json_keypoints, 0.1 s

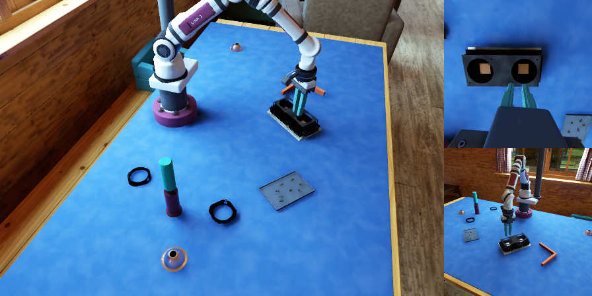R 458 57 89, 1 0 -100, 71 -71 0, 15. Camera 486 -901 814, -22 67 -71, 95 31 0
{"arm": {"points": [457.0, 56.8, 208.8, 445.6, 69.6, 88.8, 470.6, 44.6, 88.9]}}

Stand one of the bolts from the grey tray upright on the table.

{"arm": {"points": [467.9, 5.9, 199.8, 461.1, 18.2, 79.7, 480.5, -5.1, 80.0]}}
